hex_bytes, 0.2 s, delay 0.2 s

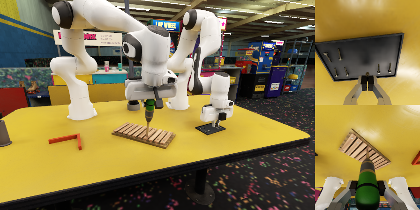R -28 189 611, -11 94 33, -95 0 -30, 36. L 330 366 800, 1 100 0, 92 -1 39, 2. Camera 401, 0 30 95, 100 -1 0

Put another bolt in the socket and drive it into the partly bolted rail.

81C7C575D7F67687FBFFA85C7507188459FC617FFF
